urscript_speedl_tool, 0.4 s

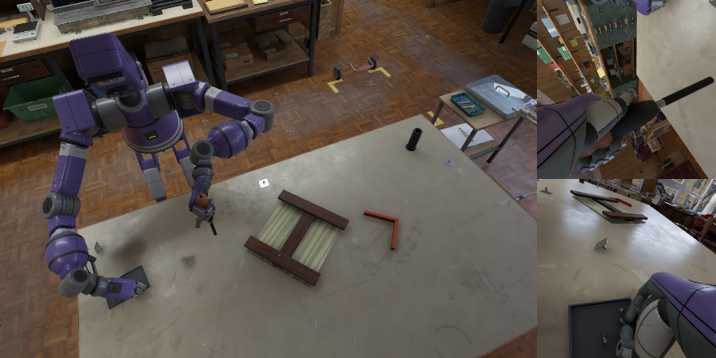R -541 1119 383, 2 97 22, 99 1 -13, 0, tips 17 36 106, 19 59 108, 6 44 74, -10 41 66. L -194 809 472, 68 32 -65, 71 -9 70, 0, tips 65 -96 78, 22 -31 75, 5 -27 67, -11 -26 63. Base. Camera 1119, -4 79 61, 100 5 0

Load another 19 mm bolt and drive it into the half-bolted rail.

speedl(in_tool([0.002, 0.001, 0.005, 0.00, 0.00, 0.00]), a=5) # right
rq_move(255) # right
set_thumb([0.000, 0.000, 0.000]) # right
set_index([0.000, 0.000, 0.000]) # right
set_middle([0.000, 0.000, 0.000]) # right
set_ring([0.000, 0.000, 0.000]) # right
speedl(in_tool([0.000, 0.000, 0.000, 0.00, 0.00, 0.00]), a=5) # left
rq_move(255) # left
set_thumb([0.000, 0.000, 0.000]) # left
set_index([0.000, 0.000, 0.000]) # left
set_middle([0.000, 0.000, 0.000]) # left
set_ring([0.000, 0.000, 0.000]) # left
set_base([0.000, 0.000, 0.000])
